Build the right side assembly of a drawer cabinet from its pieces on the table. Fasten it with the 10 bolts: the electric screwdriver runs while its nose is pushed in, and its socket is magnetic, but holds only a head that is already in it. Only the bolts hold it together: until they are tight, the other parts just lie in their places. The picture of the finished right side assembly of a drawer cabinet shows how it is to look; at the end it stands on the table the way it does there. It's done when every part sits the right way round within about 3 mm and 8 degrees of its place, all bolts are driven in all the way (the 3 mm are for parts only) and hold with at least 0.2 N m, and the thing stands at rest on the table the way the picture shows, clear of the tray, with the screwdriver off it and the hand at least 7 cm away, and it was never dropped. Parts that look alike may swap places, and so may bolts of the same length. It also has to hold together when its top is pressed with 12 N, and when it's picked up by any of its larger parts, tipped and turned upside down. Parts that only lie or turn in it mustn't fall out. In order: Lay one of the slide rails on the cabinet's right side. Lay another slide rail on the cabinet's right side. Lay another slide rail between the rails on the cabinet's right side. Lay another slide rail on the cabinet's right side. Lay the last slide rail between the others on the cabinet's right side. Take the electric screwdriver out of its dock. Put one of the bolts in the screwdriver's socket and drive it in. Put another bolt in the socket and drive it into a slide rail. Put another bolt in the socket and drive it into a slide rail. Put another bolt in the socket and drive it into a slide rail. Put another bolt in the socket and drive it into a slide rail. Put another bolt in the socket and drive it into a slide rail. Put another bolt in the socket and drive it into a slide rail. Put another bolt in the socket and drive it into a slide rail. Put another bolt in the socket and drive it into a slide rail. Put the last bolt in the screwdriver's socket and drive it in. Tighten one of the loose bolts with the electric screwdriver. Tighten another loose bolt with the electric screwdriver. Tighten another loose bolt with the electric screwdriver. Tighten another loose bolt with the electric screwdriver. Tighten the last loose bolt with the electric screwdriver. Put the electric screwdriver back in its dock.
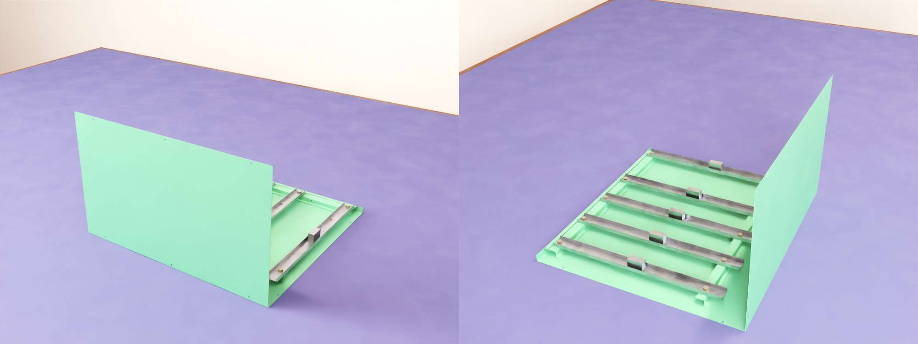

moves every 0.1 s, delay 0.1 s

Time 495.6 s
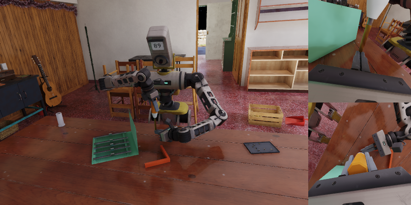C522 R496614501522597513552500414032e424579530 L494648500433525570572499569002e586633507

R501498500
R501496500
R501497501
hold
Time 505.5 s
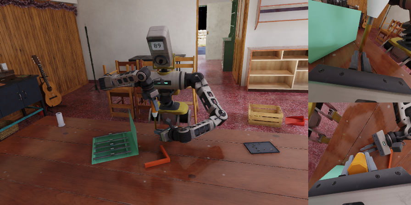C522 R496613501522597513551500414032e424578530 L494648500433524570572500569017e586634507

R500499500
R500497500 L501499499
R500492500 L504498496
R499483500 L508498494499500499500
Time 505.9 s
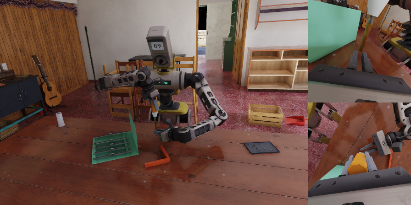C522 R496612501522597513551500414032e424578530 L494647499433524570572499569014e586634507

R499472500500501500500 L511499495498501498500
R496463502500502500500 L518500495496502496500
R490457505500503500500 L529501493493502494500
R483457509500504500500e493474514 L540502491491503492494
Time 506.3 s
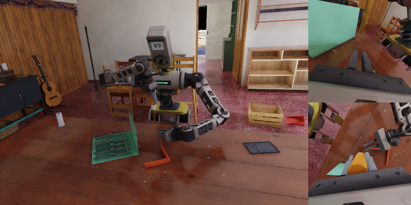C522 R494597502523597512549500413032e425571532 L503647496436533570574500568014e591630507

R477459513500504500500e486469522 L547502490490504491500
R471465516500504500500e480474526 L551503490490504490500
R465471518500504500500e476479530 L553503490489504491500
R461480519500504500500 L553504489489504491500
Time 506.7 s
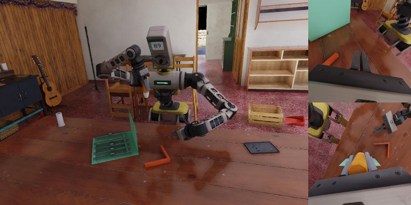C522 R484584507524597511544499410032e419561539 L521648492444549567577499564005e600624508

R458489521500504500500 L553504489489504491500
R457498521500504500500 L553503489489504491500
R457507521500504500500e468511531 L553503489489504491500
R460516520501504500500 L553503489489504492500
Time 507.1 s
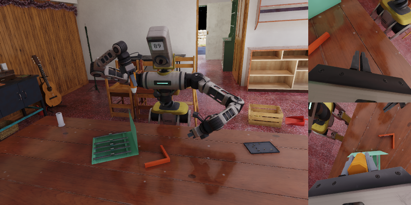C522 R466580516525596509538499408032e406561552 L544650487455566560580500560005e611617512

R463523519501504500500 L553504489489504492500
R467530517500504501500 L553504488489504492500
R472536514500504501500 L554504488489504492500
R477540511500504500500 L554504489488504491500
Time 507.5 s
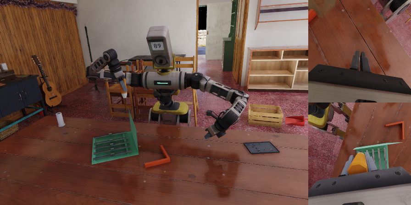C522 R449594525525597507532499405032e391572569 L570652482468582548584500555005e621610519

R481542509501504500500 L553505489488504492500
R485544507501504500500 L553505488488504492500
R490544505500504500500 L553505487488504492500
R494541504500503500500 L552504487488504493500
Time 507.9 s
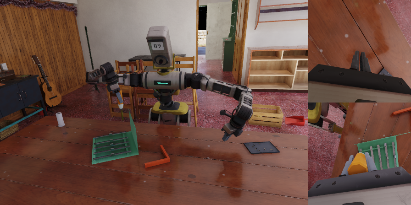C522 R442614528526596507526500403032e386582579 L593654476481592534587500550005e627605526

R497534502500502500500 L553504487488504493500
R498525500 L553505487488504493500
R500515500e499501503 L553505488487504493500
R500508500 L552506488487504493500
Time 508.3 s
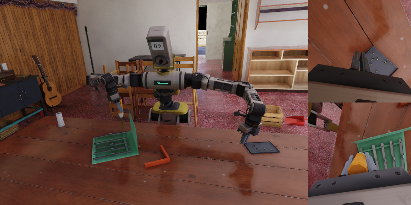C522 R441625528526596506524500403032e385586582 L613656471490597520589500546005e631602531

R500503500 L551507487487503494500
R500501500 L546509488489503495500
L538509491492502496500
L526510494495502497500
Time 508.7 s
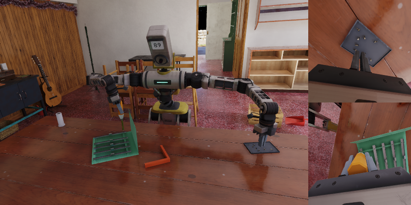C522 R441627529526596506525500403032e385586582 L634659466499600503591500541005e634598536

L512510497
L503508499
L500505499
hold
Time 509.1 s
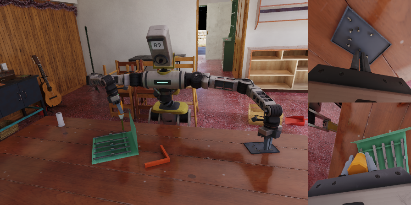C522 R441627529526596506524500403032e385586583 L639663465500600500592500540005e634598536

hold
hold
hold
hold
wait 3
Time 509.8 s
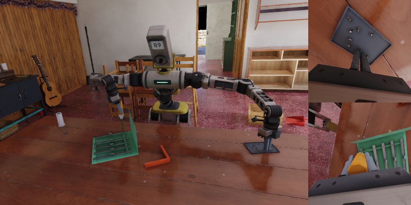C522 R441627529526596506524500403032e385586582 L639663465501600500592500540005e634598536

hold
hold
hold
hold
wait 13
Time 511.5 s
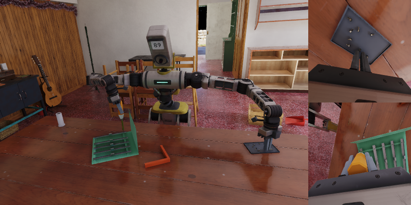C522 R441627529526596506524500403032e385586582 L639663465500600500592500540005e634598536

hold
hold
hold
hold
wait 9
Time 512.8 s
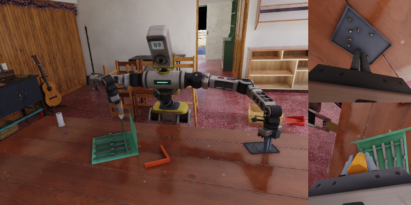C522 R441627529526596506524500403032e385586582 L639663465500600500592500540005e634598536

hold
hold
hold
hold
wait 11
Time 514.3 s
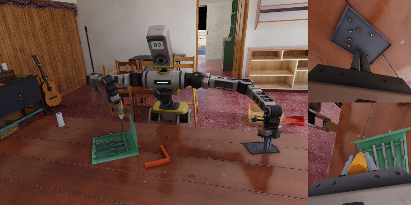C522 R441627529526596506524500403032e385586582 L639663465500600500592500540005e634598536

R500501500
R500502500
R499501500
R499500500
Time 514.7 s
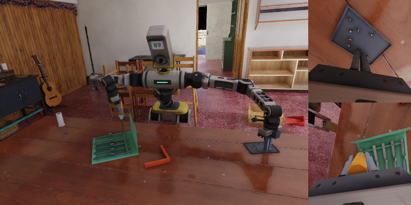C522 R441627529526596506525500403032e385586583 L639663465500600500592500540005e634598536

hold
hold
hold
hold
Re500506498
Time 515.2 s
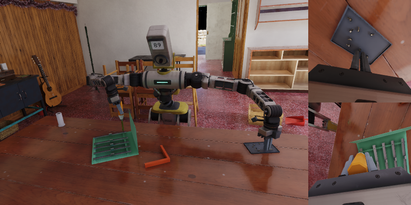C522 R441627529526596506524500403032e385586583 L639663465500600500592500540005e634598536

hold
hold
hold
hold
R500500500
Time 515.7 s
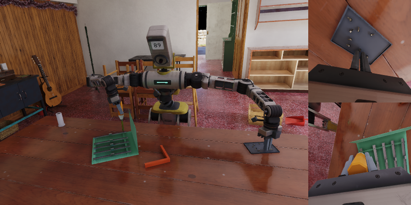C522 R441627528526596506524500403032e385588582 L639663465500600500592500540005e634599536

R500501500
R500502500
hold
R500500500
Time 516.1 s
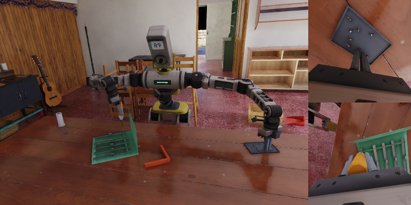C522 R441628528526596506524500403032e385588582 L639663465500600500592500540005e634599536

R500500500
R499501500
R499501500
R500501500
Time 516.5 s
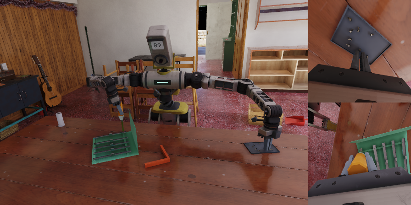C522 R441629528526596506525500403032e385588582 L639663465500600500592500540005e634599536

hold
R500501500
hold
R500501500
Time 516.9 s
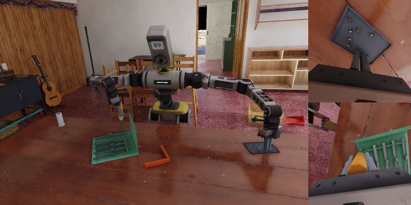C522 R441630528526596506524500403032e385589583 L639663465500600500592500540005e634599536

hold
R500501500
hold
R499501500
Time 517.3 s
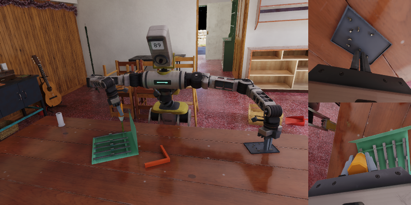C522 R441630528526596506524500403032e385589583 L639663465500600500592500540005e634599536

R500499500
hold
hold
hold
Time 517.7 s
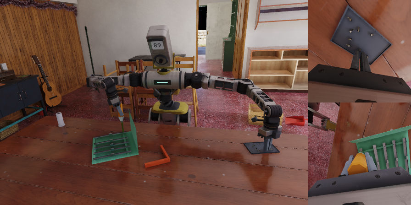C522 R441630528526596506524500403032e385589583 L639663465500600500592500540005e634599536

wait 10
R500497500
R499496499
R499496499
hold
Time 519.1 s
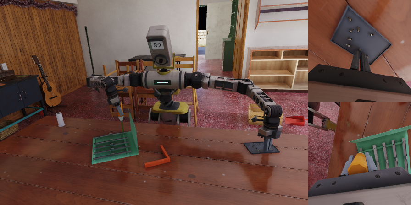C522 R441629528526596506524500403032e385589583 L639663465500600500592500540005e634599536

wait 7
R500500500
R500501500
R500501501
R500501501
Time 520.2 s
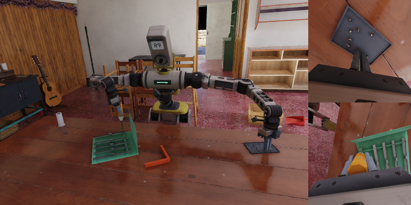C522 R441630528526596506525500403032e385589583 L639663465500600500592500540005e634599536

R500501500
hold
R500500500
hold
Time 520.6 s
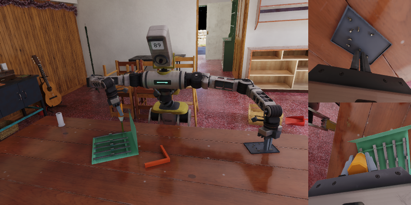C522 R441631528526596506525500403032e385589583 L639663465500600500592500540005e634599536

R500500500
R500501500
hold
hold
R500499501
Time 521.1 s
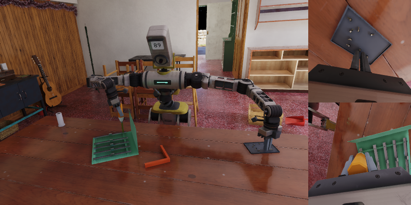C522 R441631528526596506525500403032e385589583 L639663465500600500592500540005e634599536

R500500501
R500501500
hold
R500499500
hold
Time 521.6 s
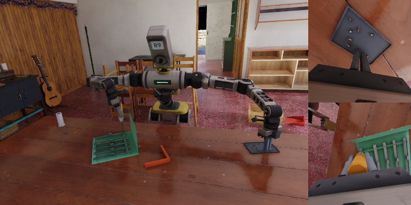C522 R441631528526596506524499403032e385589583 L639663465500600500592500540005e634599536

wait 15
R501499499
hold
hold
hold
